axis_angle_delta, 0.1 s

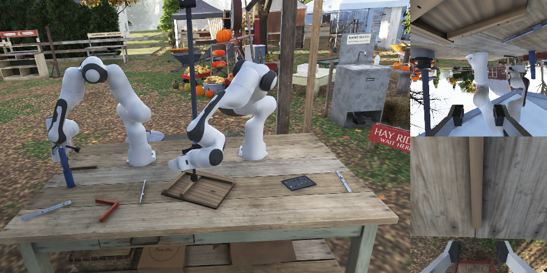R 128 -806 70, 0 0 -100, 100 4 0, 48. L 430 -58 182, -73 -57 -38, 60 -80 6, 40. Camera 1645 69 798, -93 -1 -38, 1 100 -5

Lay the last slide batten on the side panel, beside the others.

right position: -0.3 0.1 -0.5; rotation: 0.25 0.94 -0.24 0.2
left position: 0.0 0.0 0.0
